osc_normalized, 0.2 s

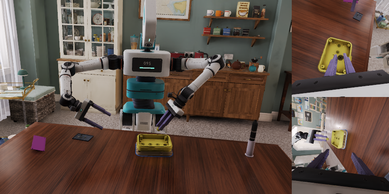R 426 -253 162, 0 87 -48, -3 -48 -87, 92. L 447 80 145, -1 -56 -83, -93 -30 21, 25. Base. Camera 1744 -77 718, -96 5 -29, 4 100 4

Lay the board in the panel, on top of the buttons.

[0.000, -0.292, -0.040, -0.199, -0.053, 0.032, -0.43, 0.033, 0.070, -0.059, 0.331, -0.096, -0.205, 0.67, 0.000, 0.000, 0.000]
